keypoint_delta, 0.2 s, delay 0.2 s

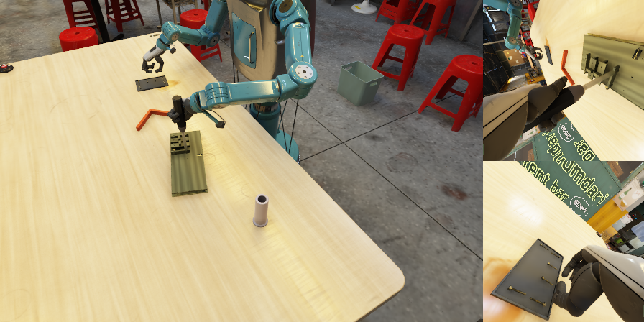R -425 800 1407, -4 100 -1, -98 -4 -18, 3, tips 17 33 107, 18 60 108, 6 44 74. L -247 663 832, -77 51 -37, 33 -17 -93, 0, tips 66 -97 78, 22 -33 75, 5 -30 66. Base. Camera 833, 0 71 71, 100 -1 0

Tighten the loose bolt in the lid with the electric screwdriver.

R500500500t500500500i500500500m500500500 L500505499500498500500498500t499501502i500499493m501495492 B500500500
